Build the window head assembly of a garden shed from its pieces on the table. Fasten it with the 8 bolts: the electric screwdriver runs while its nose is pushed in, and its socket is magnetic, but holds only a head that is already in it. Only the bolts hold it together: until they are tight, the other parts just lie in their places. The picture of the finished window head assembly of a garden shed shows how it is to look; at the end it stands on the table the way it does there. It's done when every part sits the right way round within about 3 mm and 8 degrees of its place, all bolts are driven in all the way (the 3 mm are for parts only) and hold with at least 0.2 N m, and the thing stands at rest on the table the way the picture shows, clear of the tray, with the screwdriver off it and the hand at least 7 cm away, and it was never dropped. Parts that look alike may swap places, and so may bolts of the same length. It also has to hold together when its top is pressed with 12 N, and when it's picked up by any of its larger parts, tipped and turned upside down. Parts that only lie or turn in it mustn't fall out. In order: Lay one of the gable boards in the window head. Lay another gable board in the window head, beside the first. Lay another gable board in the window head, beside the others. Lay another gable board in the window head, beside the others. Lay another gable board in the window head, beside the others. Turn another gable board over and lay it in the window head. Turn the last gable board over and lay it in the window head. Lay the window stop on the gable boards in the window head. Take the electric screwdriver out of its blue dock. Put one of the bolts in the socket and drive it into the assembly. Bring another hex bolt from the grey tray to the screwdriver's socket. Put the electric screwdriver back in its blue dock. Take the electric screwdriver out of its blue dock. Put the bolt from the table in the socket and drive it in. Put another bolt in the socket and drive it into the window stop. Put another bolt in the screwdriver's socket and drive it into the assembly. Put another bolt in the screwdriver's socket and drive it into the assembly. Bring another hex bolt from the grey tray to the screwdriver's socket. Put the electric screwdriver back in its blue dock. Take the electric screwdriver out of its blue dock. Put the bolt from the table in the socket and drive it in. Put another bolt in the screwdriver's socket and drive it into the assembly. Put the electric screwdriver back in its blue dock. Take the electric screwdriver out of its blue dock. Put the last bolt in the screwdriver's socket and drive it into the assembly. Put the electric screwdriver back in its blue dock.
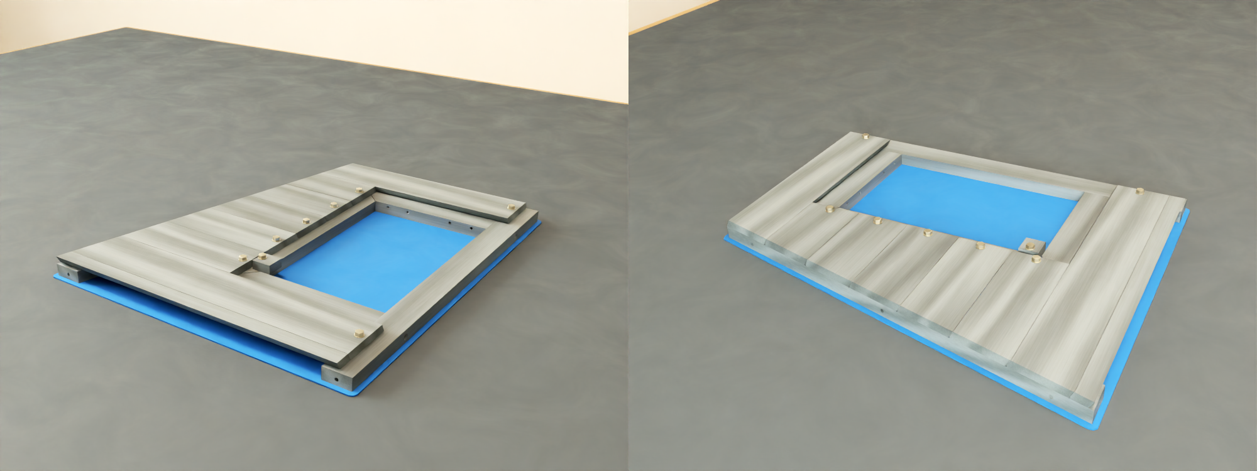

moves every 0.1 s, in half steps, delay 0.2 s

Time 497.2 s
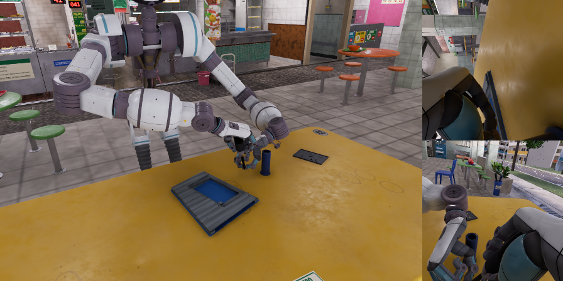C524 R530629520517591539599486490024t521530653i535572654m508577653e385558489 L535661531471555422594500466000t526450633i528434635m509444580e550621669

R500500500496484494500
hold
hold
hold
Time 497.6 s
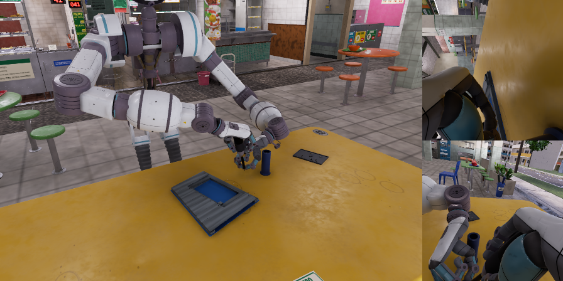C524 R530629520516591539599483498024t521530653i535572654m508577653e385561490 L535661531471555422594500466000t526450633i528435634m509444580e550621669

hold
hold
R500498500497488496500
R499496502494474490500
R499498502493468488500
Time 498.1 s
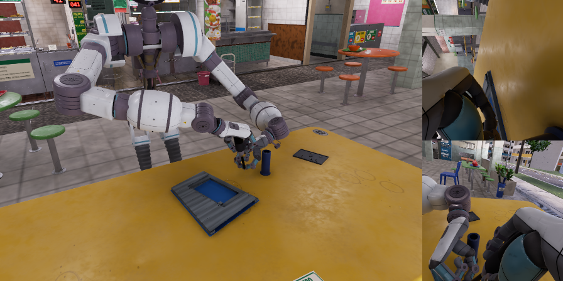C524 R530629520516591539598482501024t521530653i535572654m508577653e385562490 L535661531471555422594500466000t526450633i528435634m509444580e550621669

R500498500494466488500e514542513
R502496501494466488500 L500502500
R502496501493466486500
R500498500501506503500 L500498500
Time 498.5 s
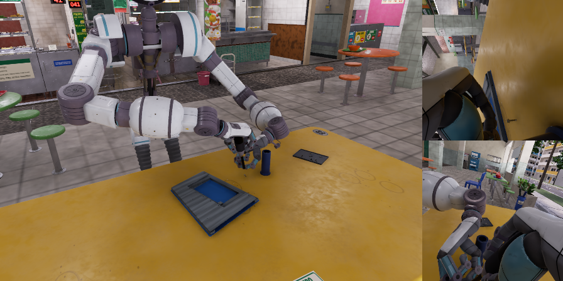C524 R530629520515591538592473530024t521530653i535572654m508577653e387572493 L535661531471555422594500466000t525450633i528435634m509444580e551621669

hold
Rm500485494
hold
Rt503533489
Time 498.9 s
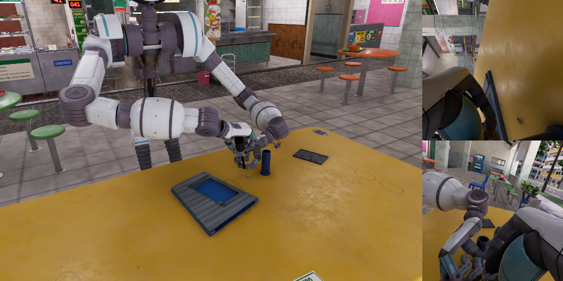C524 R530629520515591538594475524024t521530653i535572654m508577653e387572493 L535661531471555422594500466000t525450633i528435634m509444580e551621669

R501498498
R498498499
hold
hold
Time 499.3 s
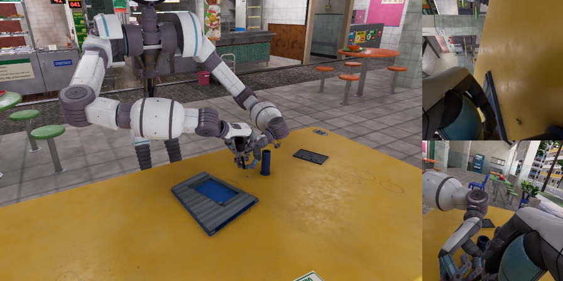C524 R530630520515591538594475524024t521530653i535572654m509577654e387572493 L535661531471555422594500466000t525450633i528435634m509444580e551621669

hold
hold
hold
R500496500
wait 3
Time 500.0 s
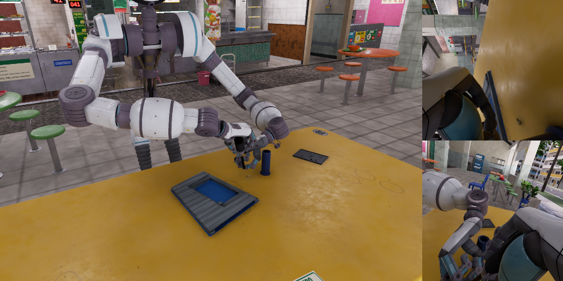C524 R530629520515591538594475524024t521530653i535572654m509577654e387572493 L535661531471555422594500466000t525450633i528435634m509444580e551621669

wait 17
Rm499484493
hold
hold
Rt504533489
hold
hold
hold
hold
hold
hold
hold
hold
R498496499 Lt500493496i501506497m500501502
R499490497 Lt501486492i502512493
R497476492 Lt502481489i503516490m500500501
R493460486e494474490 Li503516490m500499498
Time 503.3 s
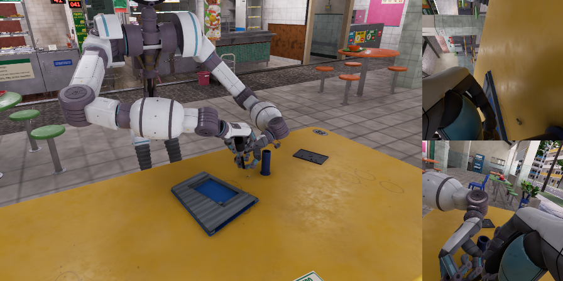C524 R530628520515591538594475524024t521530653i535572654m509577654e387572493 L535661531471555422594500466000t525448632i530436634m509445582e551621669

R483452470493494501500 L501500503
R470450451485484504500 L505500504501498503500t503484490i502515491m500500498
R462458436480480504500e493456486 L506500510504492506500t503486492i503513492
R459470428480478506500 L503500517504484511500t502490495i502509496m500500501
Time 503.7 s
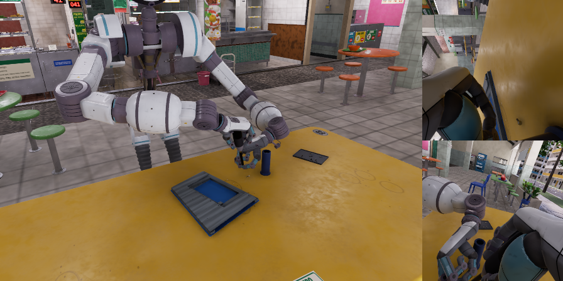C524 R526620513512593534593477530024t521530653i535572654m509577654e385565491 L536661532472555422594501467000t524448633i528436634m509444580e550621670

R454482423479478508500 L490500522507478514500t502492496i502507497m500501503
R453488421479478508500e497468492 L475496526508472517500t501493496i500506497m500501504
R451496422478478505500 L463492527508470519500t499499499i497500500m500501505
R452504424478476505500e498476495 L456492528509470519500t500499499m500500505
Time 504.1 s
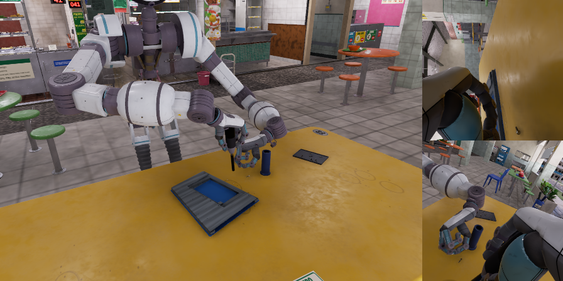C524 R516616496504598520587487547024t521530653i535572654m509577654e383558489 L534661536479557421598512482000t524448633i530437635m509445582e546622679

R458518434479478508500 L451492528508472519500t502495497i501503498m500500504
R469532448479480508500 L451492528509472519500t502493496i501506497
R481542469484484506500 L458492529509470519500t502491495i501507496m500500499
R493540488492492503500e508506502 L463488531509470519500
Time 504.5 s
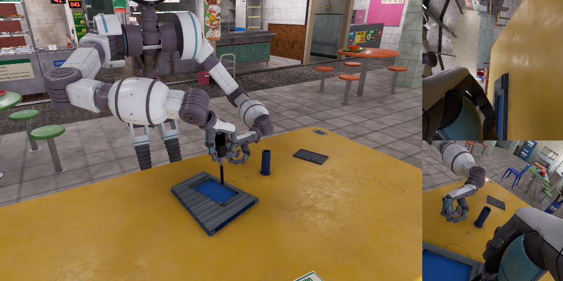C524 R507620481499600505579498562024t521530653i535572654m509577654e382555488 L524659542488561421596527506000t523449633i528436635m509446587e538623692

R496530498 L472486531509472519500m500500498
R497516501 L483484532508472519500
R499506502 L494486531508470519500t502493496i501505497m499500500e473484553
L502488529509470518500t502500498i500499499m500500503
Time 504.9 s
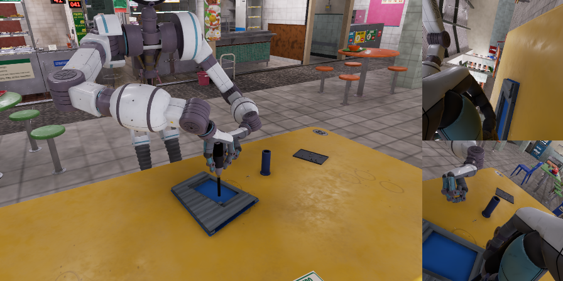C524 R506627480497600502576501565024t521530653i535572654m509577654e383557488 L519657548496565424588539529000t523448633i528436635m509446586e530622705

L512490530509470518500t501506499i499493500
L521490530509470518500t501508501i499491501m500500503
L533490529509470518500t500507501m500500503
L543490527510470516500
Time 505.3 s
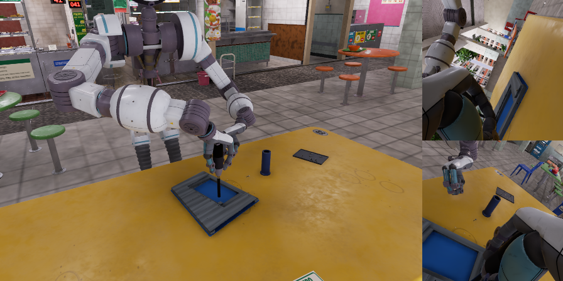C524 R506627480497600502576501565024t521530653i535572654m509577654e384557488 L522654556504572431570547553000t524454633i527429635m509446589e526617715

L550492526510470516500m500500503
L557494525509470518500m500500503
L564496524508470515500
L570498524508470515500
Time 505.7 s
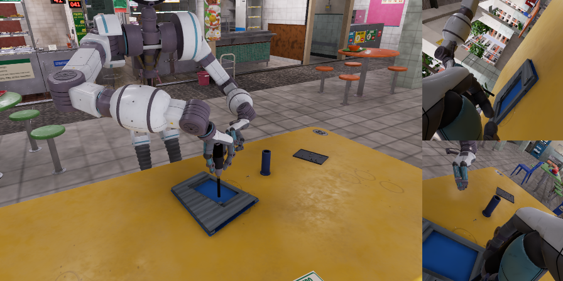C524 R506627480497600502576501565024t521530653i535572654m509577654e383557488 L532653561508577437552550569000t524457633i527427636m509446592e526612722

L576498522510470516500
L577500521511470514500
L578502521511470514500
L580502522511468514500e471522495
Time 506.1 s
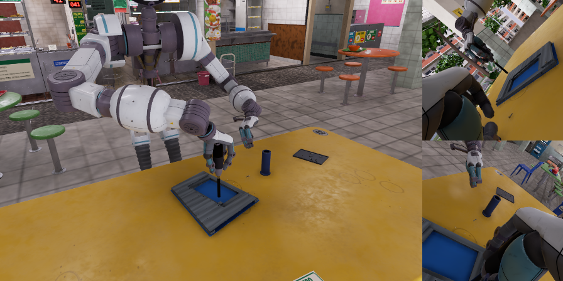C524 R506627480497600502576501565024t521530653i535572654m509577654e383557488 L551653567512584447526549583000t524457633i527427636m509446593e526609725

Ri497487495 L579502520509468513500
L578504517509470513500
L577508514511470514500e472540469
L579510511511468514500
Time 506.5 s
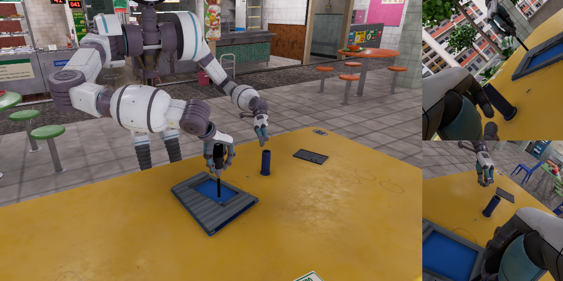C524 R506627480497600502576501565024t521530653i535572654m509577654e384557488 L566654571513588455504545589000t524457633i527427636m509446593e521613723

L577514510511468514500
L574514513509468513500
L571514514510468511500
R500496500 L567514512512468512500
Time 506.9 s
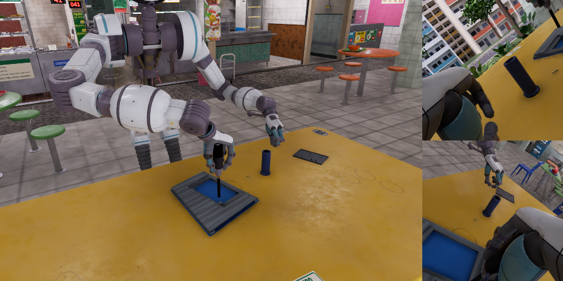C524 R506627480497600502576501565024t521530653i535572654m509577654e384557489 L583656574512593464478537590000t524457633i527427636m509446593e517622715

L566514511511468514500e492538446
L562516509509468513500
L557516509509468513500
L554514508511468514500
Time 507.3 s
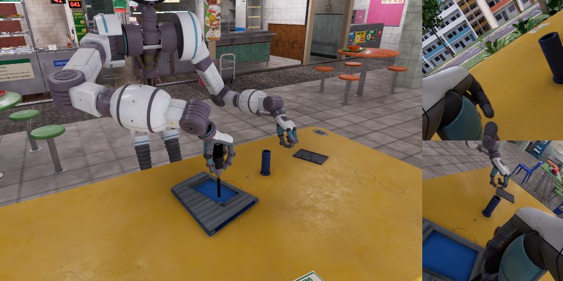C524 R506627480497600502576501565024t521530653i535572654m509577654e384557488 L599660577508596475450526583000t524457633i527427636m509446593e516629705

L549514508511468514500
L544514510510468511500
L540512510509468513500
L538510509509468513500
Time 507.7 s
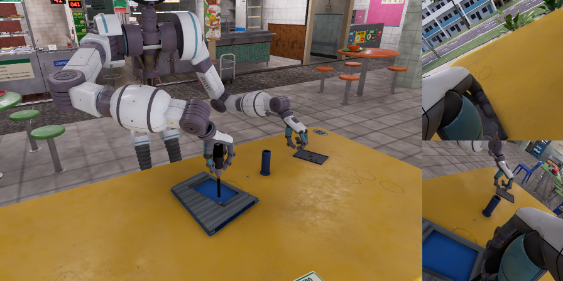C524 R506627480497600502576501565024t521530653i535572654m509577654e384557488 L608663579503598482432516571000t524457633i527427636m509446593e517634694

L533506509509470513500
L526506510510474511500
L519504507507482508500
L512502503503490504500
